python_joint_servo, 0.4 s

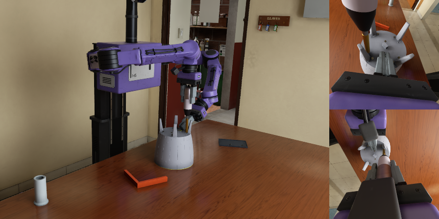R joints 99 37 91 96 57 117 109, 513 -127 294, 2 -1 -100, 100 2 2, 35. L joints 92 21 63 88 -11 -36 105, 475 -100 160, -14 -81 -57, -99 17 0, 2. Torso joints 771. Base. Camera 1288 -1297 619, -59 77 -26, 79 62 4
right.servo_j([1.728, 0.649, 1.589, 1.679, 1.002, 2.047, 1.899])
right.gripper.move(0.035)
left.servo_j([1.613, 0.375, 1.092, 1.529, -0.190, -0.630, 1.832])
left.gripper.move(0.002)
torso.move(0.771)
base.move(0.000, 0.000, 0.000)

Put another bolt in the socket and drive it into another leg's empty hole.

right.servo_j([1.724, 0.640, 1.587, 1.652, 1.013, 2.049, 1.881])
right.gripper.move(0.025)
left.servo_j([1.610, 0.371, 1.089, 1.524, -0.191, -0.632, 1.834])
left.gripper.move(0.006)
